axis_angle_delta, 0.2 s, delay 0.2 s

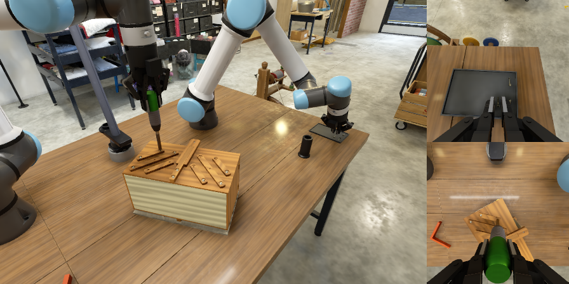R 310 5 344, 0 0 -100, 0 100 0, 31. L 602 710 49, -1 49 -87, 100 2 0, 10. Camera 854 -306 619, -58 58 -57, 72 70 -3

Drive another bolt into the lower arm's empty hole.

right position: 0.0 0.0 -0.3; rotation: -0.33 -0.94 0.09 0.1; gripper: 2.1
